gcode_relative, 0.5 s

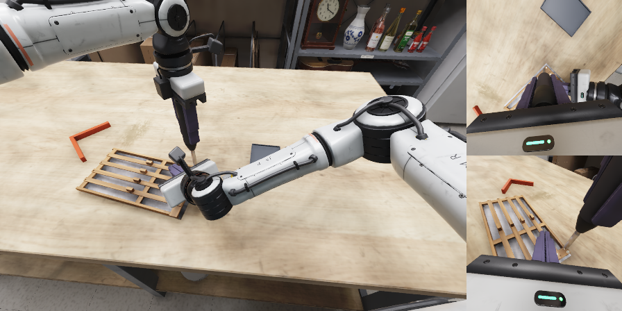R 534 93 40, 75 39 -54, 47 -88 0, 1. L 551 32 152, 0 0 -100, -88 -47 0, 36. Base. Camera 147 -13 503, 66 -11 -74, -16 -99 0

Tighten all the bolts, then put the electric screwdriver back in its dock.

T1 G91 G1 X0.0 Y0.0 Z0.0 A0.0 B0.0 C0.0 S5.4
T2 G91 G1 X-1.3 Y0.3 Z-4.3 A0.0 B0.0 C0.0 S26.4
